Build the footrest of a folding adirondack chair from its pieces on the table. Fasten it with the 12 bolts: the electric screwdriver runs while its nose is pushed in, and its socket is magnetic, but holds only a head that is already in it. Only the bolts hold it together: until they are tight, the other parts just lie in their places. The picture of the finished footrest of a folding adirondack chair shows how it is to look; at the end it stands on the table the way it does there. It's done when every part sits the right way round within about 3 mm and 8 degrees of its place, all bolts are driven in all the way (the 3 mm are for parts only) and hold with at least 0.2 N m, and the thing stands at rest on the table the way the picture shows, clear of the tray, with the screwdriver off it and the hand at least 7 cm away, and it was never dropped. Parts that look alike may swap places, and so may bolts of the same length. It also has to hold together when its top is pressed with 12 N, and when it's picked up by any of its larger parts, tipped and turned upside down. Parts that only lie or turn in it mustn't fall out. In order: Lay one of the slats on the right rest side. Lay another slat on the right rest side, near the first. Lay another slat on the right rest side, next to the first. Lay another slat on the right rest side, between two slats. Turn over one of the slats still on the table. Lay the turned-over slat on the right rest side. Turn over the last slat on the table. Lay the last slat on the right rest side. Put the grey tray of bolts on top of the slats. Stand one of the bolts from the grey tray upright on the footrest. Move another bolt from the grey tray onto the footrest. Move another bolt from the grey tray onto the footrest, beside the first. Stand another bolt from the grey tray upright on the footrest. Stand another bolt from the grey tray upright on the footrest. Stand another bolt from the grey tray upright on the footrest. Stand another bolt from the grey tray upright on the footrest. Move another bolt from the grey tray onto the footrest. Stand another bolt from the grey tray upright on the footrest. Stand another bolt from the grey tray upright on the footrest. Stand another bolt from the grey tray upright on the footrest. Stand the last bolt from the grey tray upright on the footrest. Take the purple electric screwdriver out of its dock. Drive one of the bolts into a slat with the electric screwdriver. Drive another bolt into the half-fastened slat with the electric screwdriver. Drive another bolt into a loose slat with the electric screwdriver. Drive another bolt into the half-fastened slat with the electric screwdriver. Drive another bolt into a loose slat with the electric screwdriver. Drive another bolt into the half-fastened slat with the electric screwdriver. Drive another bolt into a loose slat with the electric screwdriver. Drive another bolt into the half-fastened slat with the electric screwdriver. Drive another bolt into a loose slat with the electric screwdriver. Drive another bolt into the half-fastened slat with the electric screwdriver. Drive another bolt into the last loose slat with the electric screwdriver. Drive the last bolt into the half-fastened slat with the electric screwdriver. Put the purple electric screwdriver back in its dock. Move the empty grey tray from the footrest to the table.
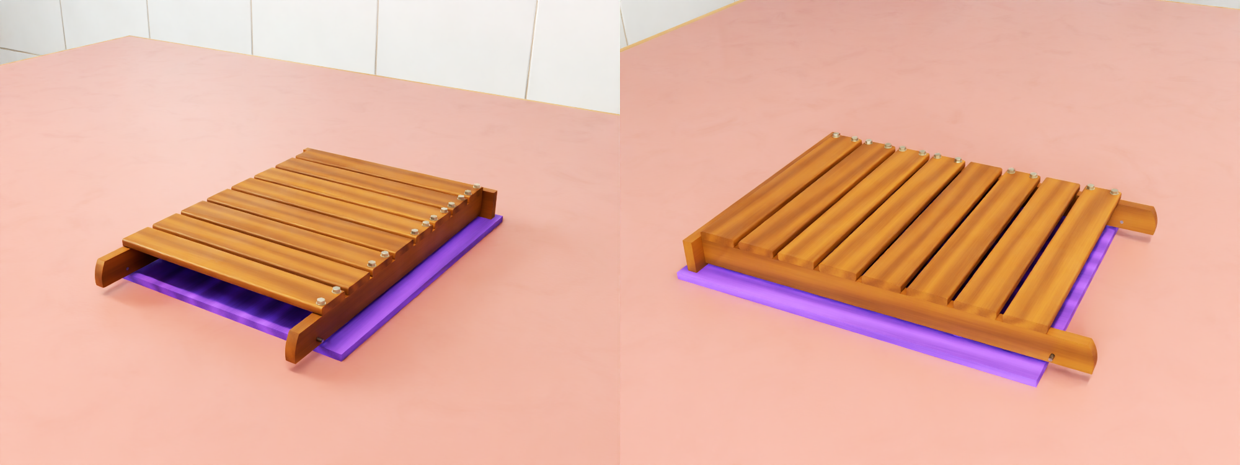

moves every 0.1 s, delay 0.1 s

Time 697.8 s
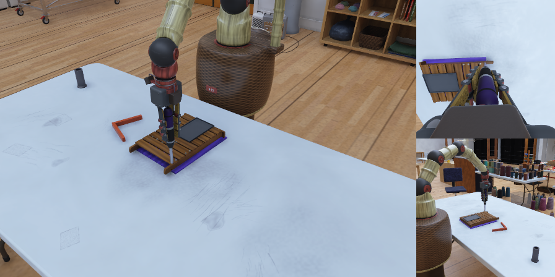C536 R468668492500600502435501424030e499543576

hold
hold
hold
hold
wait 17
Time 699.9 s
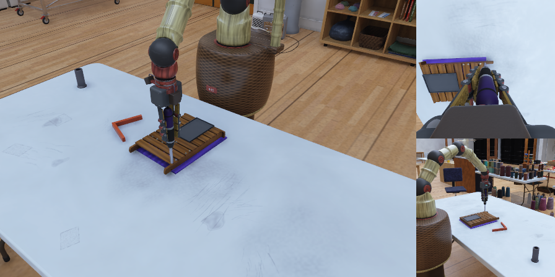C536 R468668492500600502434501425030e499543576

hold
hold
hold
hold
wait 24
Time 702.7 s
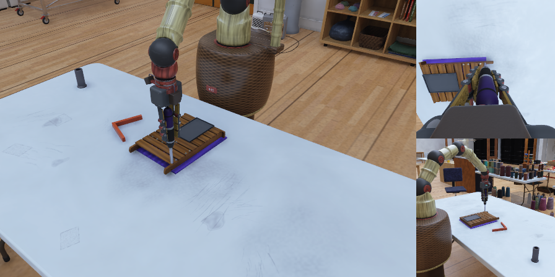C536 R468668492500600502434501425030e499543576

R500501503
R500497503
R500493503
R500491503
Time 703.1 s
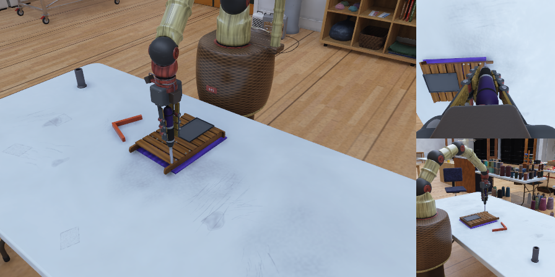C536 R468667492500600501434501425030e500542577

R500489502
R500488503
R499491511
R497494521499500500500
